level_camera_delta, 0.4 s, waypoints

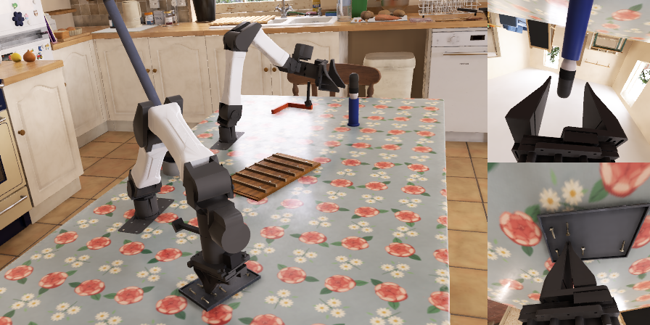R -119 613 833, 3 100 -3, 66 0 75, 2. L 337 486 1875, 85 16 -51, 52 -1 86, 60. Camera 1389, -3 38 92, 100 7 0

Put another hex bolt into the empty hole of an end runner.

R500500500500500500498 L491501504499500500499
